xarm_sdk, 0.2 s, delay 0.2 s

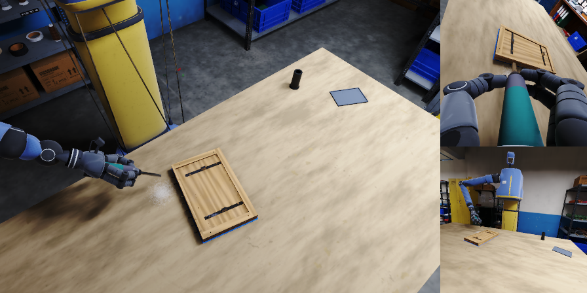R 535 -252 112, 42 72 -55, 89 -23 38, 20, tips 0 -22 157, 15 20 159, -15 21 158. Base. Camera 1115 -348 954, -47 37 -80, 61 79 1
arm.set_servo_cartesian([535.4, -252.2, 111.7, 145.2, -47.6, 102.6])
arm.set_gripper_position(110)
arm.move_thumb(0.0, -21.8, 157.3)
arm.move_index(15.2, 20.3, 158.7)
arm.move_middle(-15.2, 20.7, 158.2)
base.move(0.0, 0.0, 0.0)

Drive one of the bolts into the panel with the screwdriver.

arm.set_servo_cartesian([518.3, -279.8, 99.0, 164.7, -53.0, 89.2])
arm.set_gripper_position(27)
arm.move_thumb(0.0, -7.1, 149.5)
arm.move_index(15.2, 10.0, 154.7)
arm.move_middle(-15.2, 8.6, 152.2)
